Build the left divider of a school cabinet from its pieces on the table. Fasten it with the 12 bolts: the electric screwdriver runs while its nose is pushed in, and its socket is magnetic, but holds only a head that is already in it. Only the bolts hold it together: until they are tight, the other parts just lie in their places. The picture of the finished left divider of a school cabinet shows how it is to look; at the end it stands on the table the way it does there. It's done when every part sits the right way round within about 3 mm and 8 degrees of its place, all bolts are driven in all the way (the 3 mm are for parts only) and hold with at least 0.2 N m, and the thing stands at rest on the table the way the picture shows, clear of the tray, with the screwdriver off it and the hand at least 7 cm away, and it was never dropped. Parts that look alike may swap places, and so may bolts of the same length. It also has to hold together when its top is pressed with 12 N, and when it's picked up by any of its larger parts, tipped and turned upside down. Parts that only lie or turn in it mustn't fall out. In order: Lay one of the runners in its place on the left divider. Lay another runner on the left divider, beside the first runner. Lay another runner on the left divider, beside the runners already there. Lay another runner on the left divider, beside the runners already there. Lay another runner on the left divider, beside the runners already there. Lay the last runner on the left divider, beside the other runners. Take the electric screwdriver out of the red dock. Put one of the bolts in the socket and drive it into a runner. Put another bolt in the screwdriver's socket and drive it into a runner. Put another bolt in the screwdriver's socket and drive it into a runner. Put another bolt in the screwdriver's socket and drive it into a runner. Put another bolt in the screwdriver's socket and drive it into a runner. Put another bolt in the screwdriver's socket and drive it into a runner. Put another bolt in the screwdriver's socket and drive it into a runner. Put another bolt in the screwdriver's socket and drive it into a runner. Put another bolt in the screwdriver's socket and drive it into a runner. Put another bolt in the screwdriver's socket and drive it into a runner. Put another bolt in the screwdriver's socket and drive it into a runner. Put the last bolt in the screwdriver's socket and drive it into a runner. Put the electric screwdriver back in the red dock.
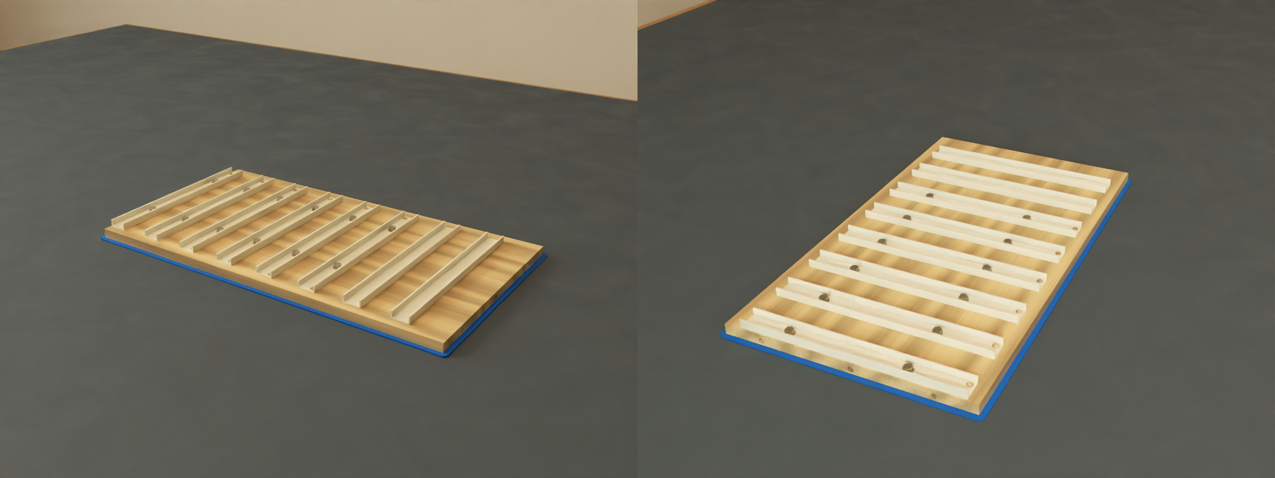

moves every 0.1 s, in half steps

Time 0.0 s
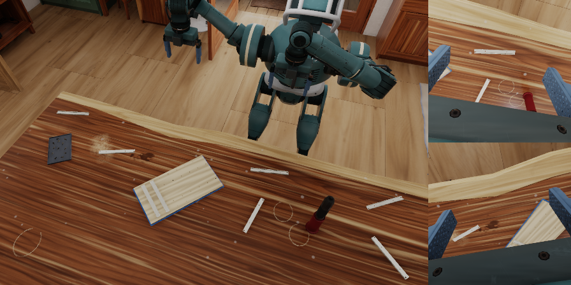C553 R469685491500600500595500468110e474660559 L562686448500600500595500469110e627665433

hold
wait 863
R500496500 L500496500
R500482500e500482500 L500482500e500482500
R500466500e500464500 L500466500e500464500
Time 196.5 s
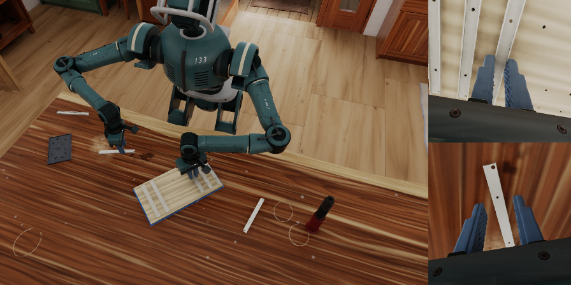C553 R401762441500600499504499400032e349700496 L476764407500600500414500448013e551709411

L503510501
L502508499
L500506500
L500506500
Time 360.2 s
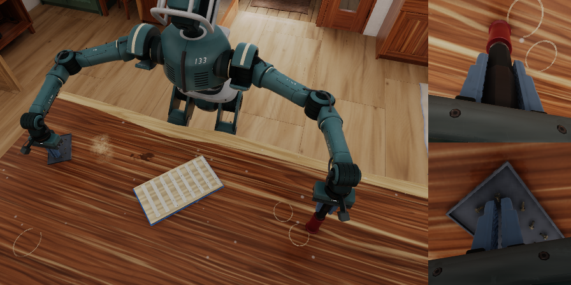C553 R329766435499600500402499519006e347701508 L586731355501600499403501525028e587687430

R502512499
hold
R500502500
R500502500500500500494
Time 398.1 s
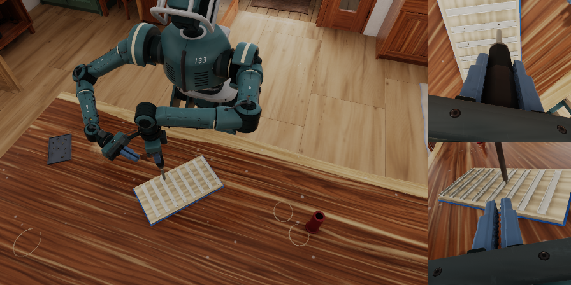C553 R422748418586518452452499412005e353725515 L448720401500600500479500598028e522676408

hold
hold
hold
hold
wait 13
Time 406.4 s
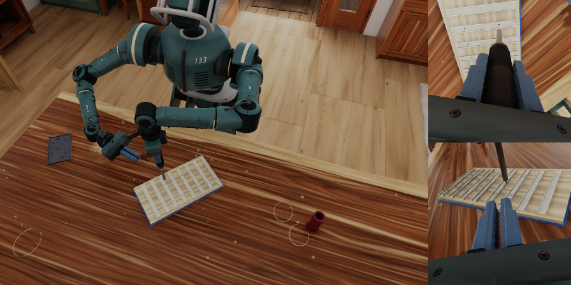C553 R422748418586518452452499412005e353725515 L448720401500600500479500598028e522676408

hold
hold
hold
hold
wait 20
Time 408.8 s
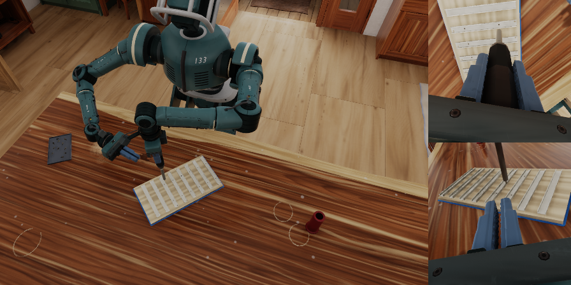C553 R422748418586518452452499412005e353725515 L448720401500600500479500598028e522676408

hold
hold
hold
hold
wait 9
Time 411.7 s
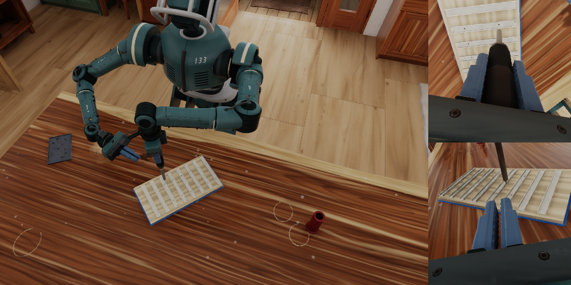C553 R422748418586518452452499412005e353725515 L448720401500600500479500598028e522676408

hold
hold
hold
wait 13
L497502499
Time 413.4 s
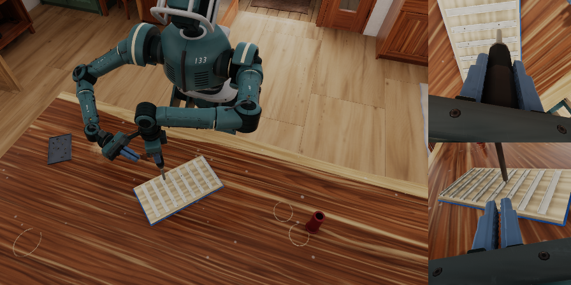C553 R422748418586518452452499412005e353725515 L448720401500600500479500598028e522676408

L496510497
L495516496
L495518496
L496516497
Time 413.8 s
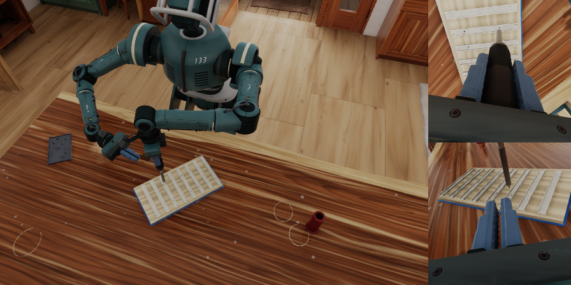C553 R422748418586518452452499412005e353725515 L447724400500600500479500598028e522677408

L497516499
L498514501
L498510501
L498508501
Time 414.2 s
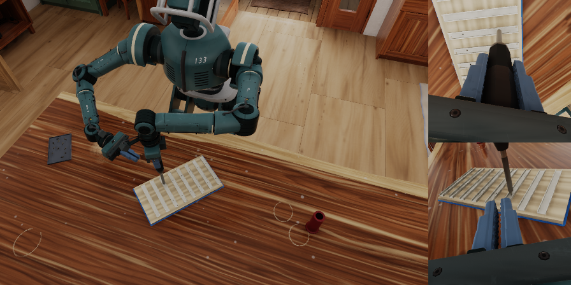C553 R422748418586518452452499412005e353725515 L447727400500600500479500598028e521679407

L500508500
L500506500
L500502500
hold
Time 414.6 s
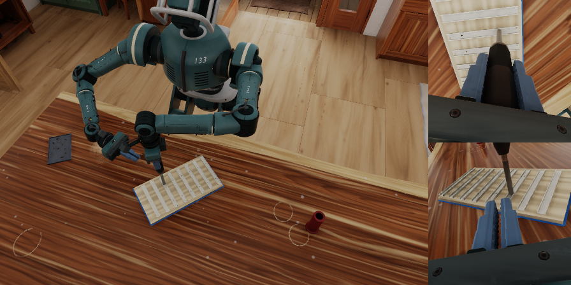C553 R422748418586518452452499412005e353725515 L447729400500600500479500598028e521680407

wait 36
L500500500
L501504502
L501508502
L503512501
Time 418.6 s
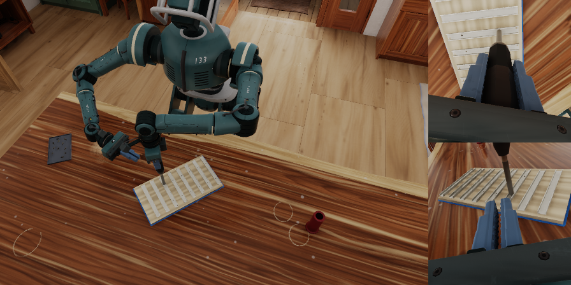C553 R422748418586518452452499412005e353725515 L447729400500600499480501598028e521680407

L502512499
L502512499
hold
hold
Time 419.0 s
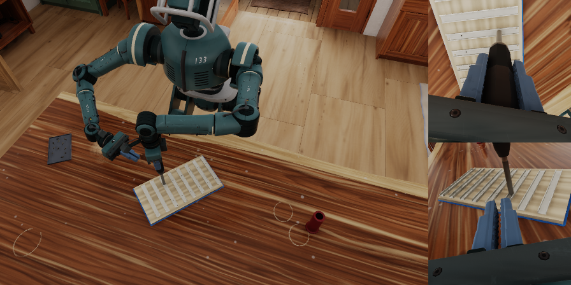C553 R422748418586518452452499412005e353725515 L447730400500600500480500598028e522680407

hold
hold
L502510499
hold
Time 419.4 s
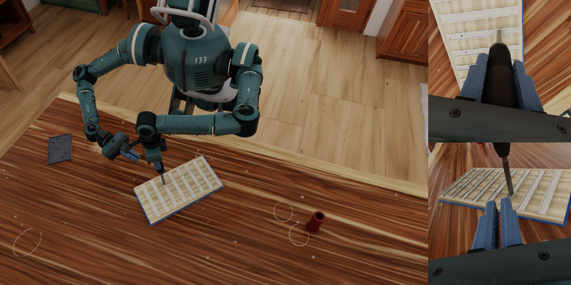C553 R422748418586518452452499412005e353725515 L447730400500600500480500598028e522680407

R491500500499500503504
R477500503500498509500 L500510500
R453500509503498519500
R430502513506496529500 L500512500
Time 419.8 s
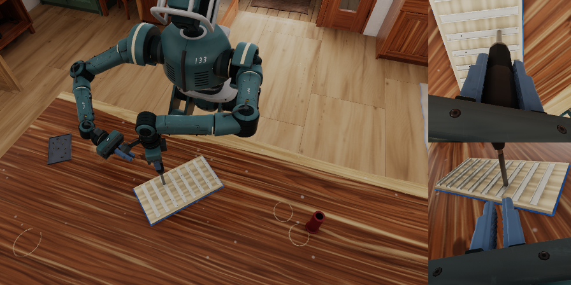C553 R415748419584527453453495412009e352722516 L447730400500600500479500598028e522680407

R416504516507494539500
R404508515508492550500
R398510516509490556500 L502512499
R398512516511488557500
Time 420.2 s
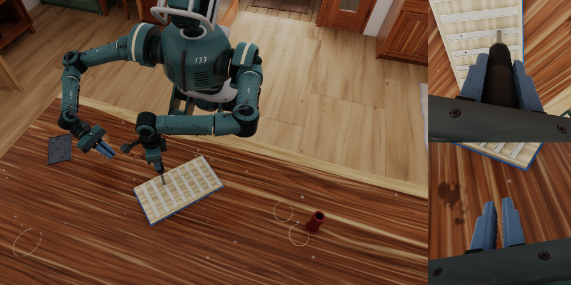C553 R394750423570559461463484409009e347710518 L447730400500600500479500598028e522680407

R396512517513486556500
R396512520513484556500
R394512521515482555503
R392518522517480554503e497480477
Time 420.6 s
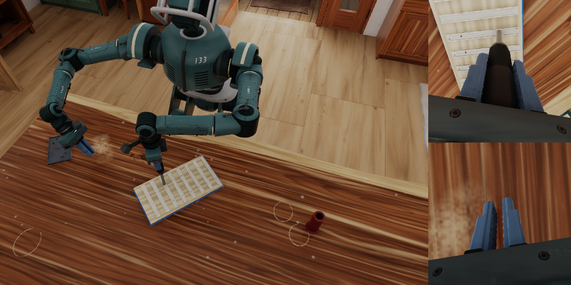C553 R371752427543587475482482403012e346705516 L447730400500600500479500598028e522680407

R390522523518480553503
R392520522522480552496
R394520521522480547500
R399522518517482538500
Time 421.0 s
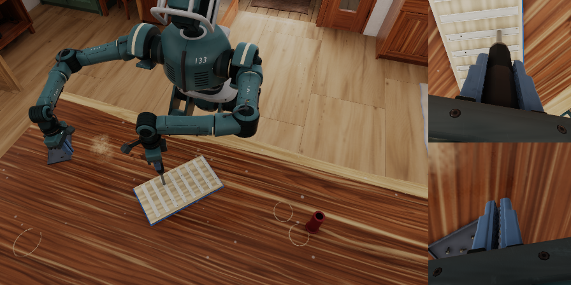C553 R347756432511599493501493400005e346702511 L447730400500600500479500598028e522681407

R409526515515486528500
R429530511509490518500
R456532507505494509500
R479532504
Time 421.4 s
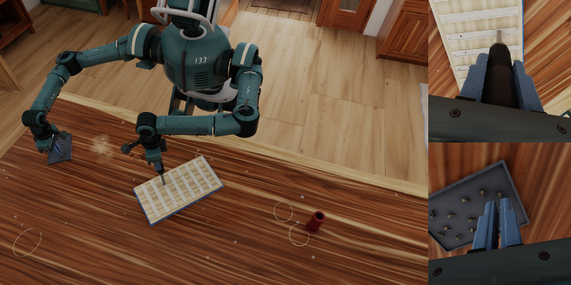C553 R334763434500600499507499400005e347703508 L447730400500600500479500598028e522681407

R493524499
hold
hold
hold
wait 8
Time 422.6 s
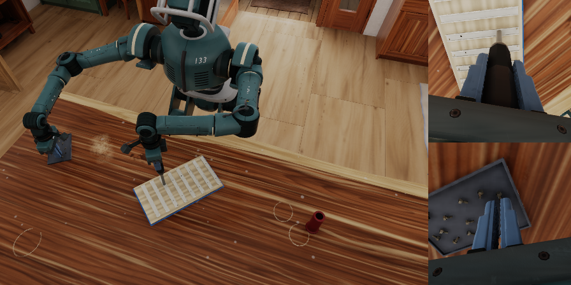C553 R334765434500600499507499400005e347704508 L447730400500600500479500598028e522681407

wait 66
R500502500
R499510498
R498518496
R499518498
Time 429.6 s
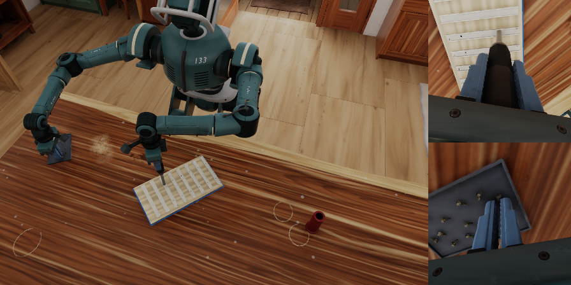C553 R334766434500600499507499400005e347705507 L447730400500600500479500598028e522681407

R500514500
hold
R501504497501500502495
hold
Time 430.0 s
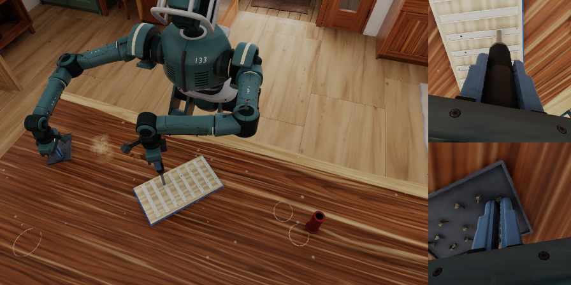C553 R334768434499600499507500400005e347705507 L447730400500600500479500598028e522681407

hold
R500504500
hold
hold
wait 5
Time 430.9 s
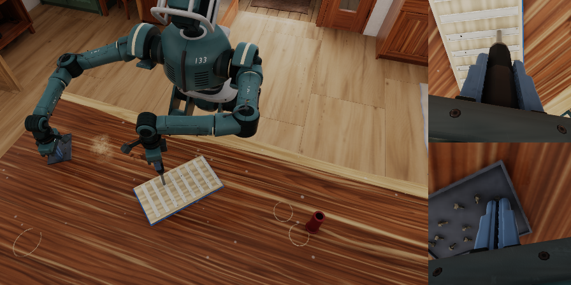C553 R334768433499600499507499400002e347705507 L447730400500600500479500598028e522681407

hold
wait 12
R500500500 L500506500
R500488500 L499494498500500500500
R505472497499500498500 L501478497500498500500
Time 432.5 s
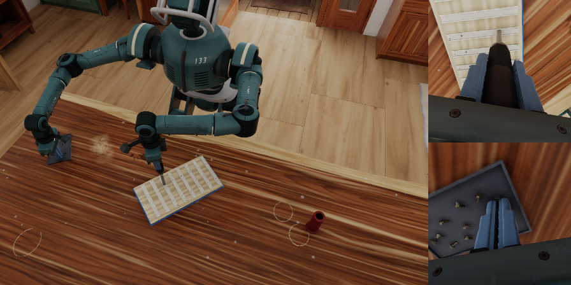C553 R334766433499600500507500400002e347705507 L447729400500600500479500598028e521680407

R529458492496504493500 L500462500498492501500
R556454487493506486500 L496448506498484501500
R579460484488510477500 L486450516500464500500
R595472483484514465500 L477458521500442500500
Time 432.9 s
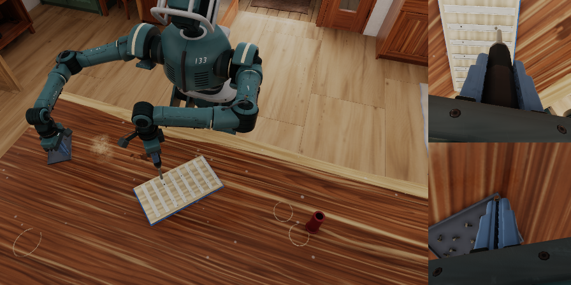C553 R347757430512599492501492400002e347703509 L445719402499600500459500591028e520676408

R605480485483518457500 L471464526500426500500e471466513
R605482486482520451500e498500530 L470470529500418500500
R606486484481520449500 L465472529500414500500
R608488483482520447500 L463474528500410500500
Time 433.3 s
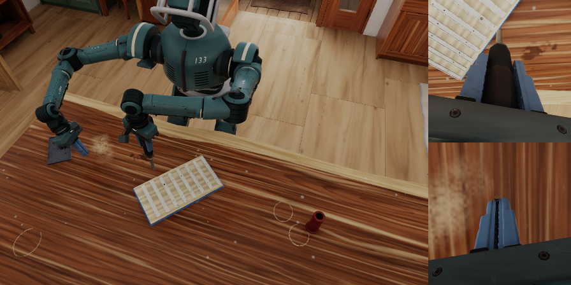C553 R371753427544587475481482403002e346703515 L437713408500600499414500550028e513669411

R612488481485518445500 L464474527500410500500
R612486481485516445500 L466472526500412500500
R613490480487514444500 L465470529500416500500
R609494480490514445500 L465472529500424500500
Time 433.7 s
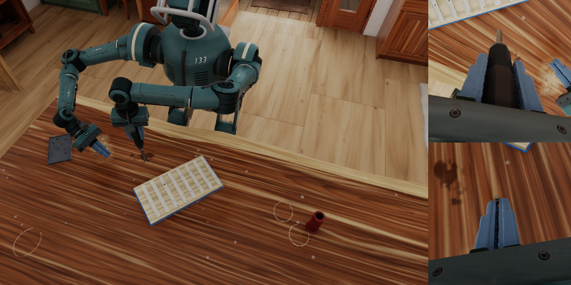C553 R395751424571560462463485408002e347708519 L430707414500600499401500488028e505663415

R604492480490512445500 L465474529500440500500
R600490480490510445500e513548491 L466478526500460500500
R593490479491508453500 L472488524500480500500
R582494480494506462500 L480498517
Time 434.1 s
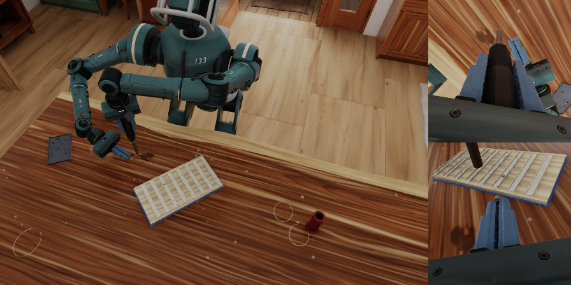C553 R416749419585527454453495412002e350718516 L423704419500600500407500463028e498660420

R562496489497504472500 L489500510
R538498494498502483500
R517500498
R504500500499500498500
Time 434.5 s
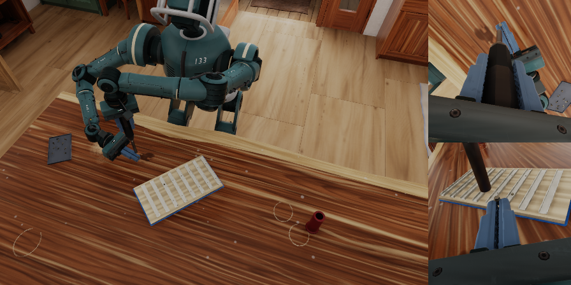C553 R423748418586517453452499412002e353725514 L422704420500600500407500463028e497660421

hold
hold
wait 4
L500498500500498500500
hold
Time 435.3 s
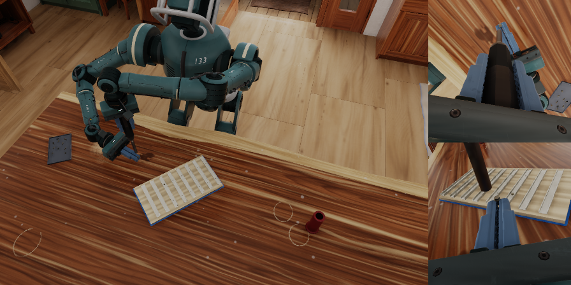C553 R423748418586517453452499412002e353725515 L422704420500600500407500463028e497660421

hold
hold
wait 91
L503502496
L504506491
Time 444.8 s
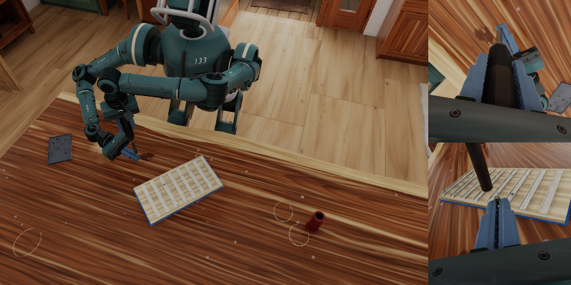C553 R423748418586517453452499412002e353725515 L422705419500600500407500462028e497660421

L503510489
L503512492
L503512496
L501510497
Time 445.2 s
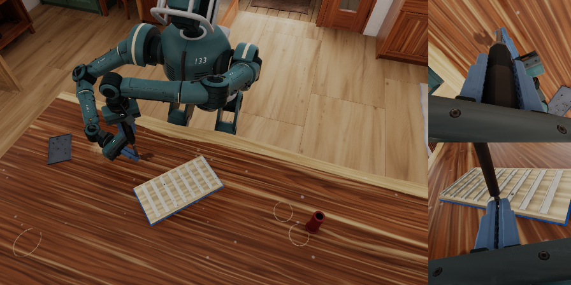C553 R423748418586517453452499412002e353725515 L423708418500600500407500462028e498662420

L501508497
L500504500
L500502500
hold
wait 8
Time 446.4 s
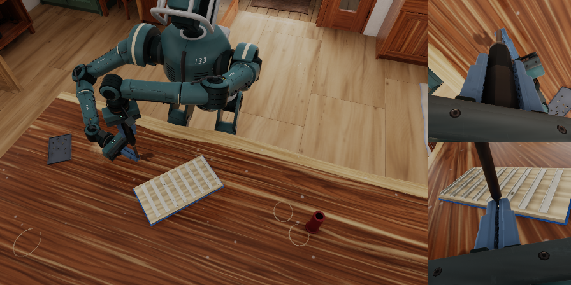C553 R423749418586518453452499412002e353725515 L423708417500600500407500462028e498663419

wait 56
L498502501
L497502504
L496502505
hold
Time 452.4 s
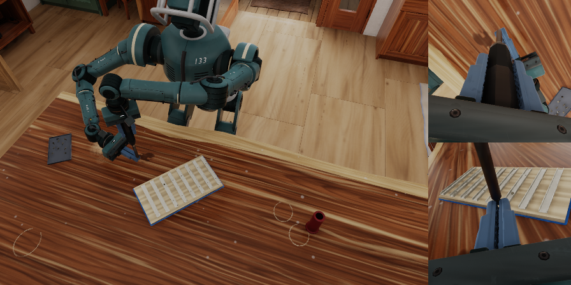C553 R423749418586518453452499412002e353725515 L423709418501600499407500462028e497662420

L498500501501502502500
L500500500501514502500
L501500497501532502500
L499500498501554502500
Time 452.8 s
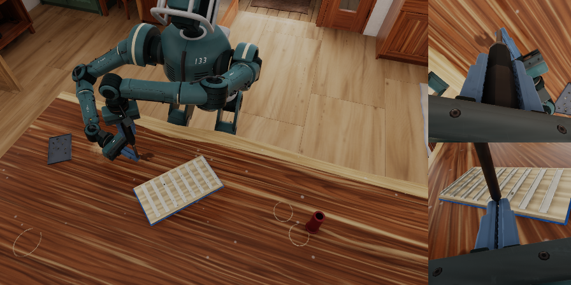C553 R423749418586518453452499412001e353725515 L423709418500600499404500474028e497663419

L499502498501568502500
L498502501500578500500
L496502502500584500500
L496502502500588500500
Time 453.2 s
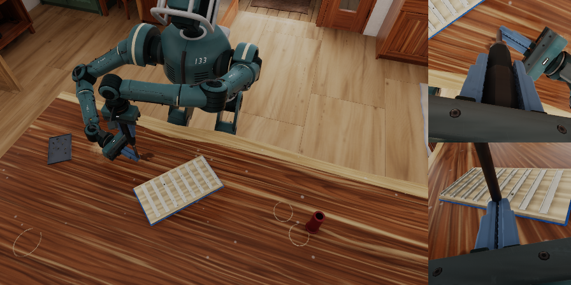C553 R423748418586517453452499412001e353725515 L422709418500600499405501530028e496665419

L497500504501588502500
L498500505501588502500
L498500505501588502500
L497500504501584502500
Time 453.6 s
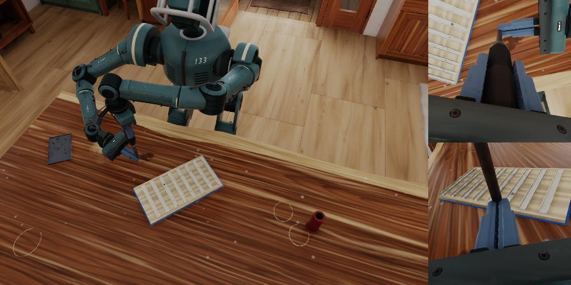C553 R423749418586517453452499412001e353725515 L422709419500600499437501578028e496667418

L497498504500576500500
L500498504500552500500
L499498503503522501500
L500500500503504501500
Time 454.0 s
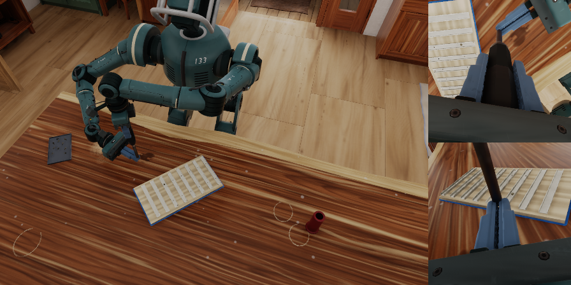C553 R423748418586517453452499412002e353725515 L422709419500600499479501598028e496668418

hold
hold
hold
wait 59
R502500499500500500514
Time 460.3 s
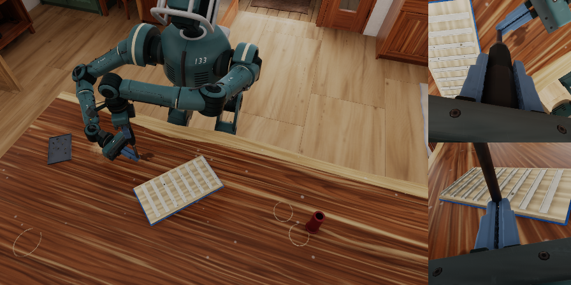C553 R423749418586517453452499412002e353725515 L422709419500600499479501598028e496668418

R502500499500500500506
L502492499
L508478494
L522474482
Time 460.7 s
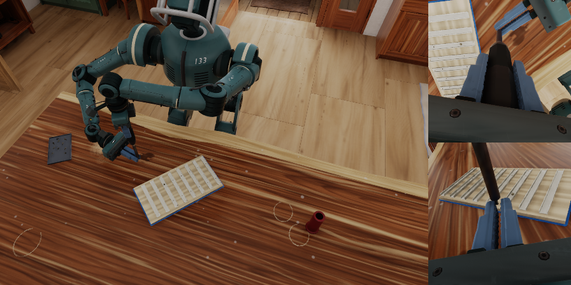C553 R423748418586517453452499412005e353725514 L422707419500600500479500598028e496668418

L540492459
L556510442
L564522436
L566526437
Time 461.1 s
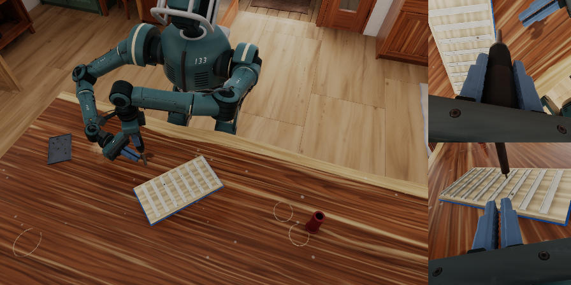C553 R423749418586517453452499412005e353725514 L432708410499600499479500598028e507669413

L567528434
L568530431
L567530434
L563530439
